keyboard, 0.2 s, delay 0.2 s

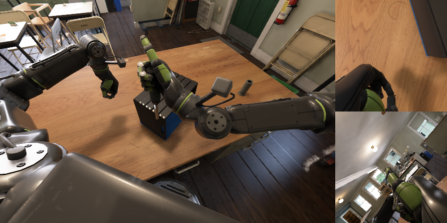R -94 175 238, -99 -12 0, 2 -18 98, 0, tips 64 95 80, 22 34 63, 6 32 58, -12 29 54, -28 41 70. L -270 434 389, -23 76 -61, -16 -65 -75, 0, tips 18 -39 106, 19 -51 108, 6 -44 67, -10 -41 60, -22 -40 54. Base. Camera 606, 0 81 59, 100 0 0

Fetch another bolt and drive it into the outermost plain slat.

L> d26 r14 w6 k1 e10 l5
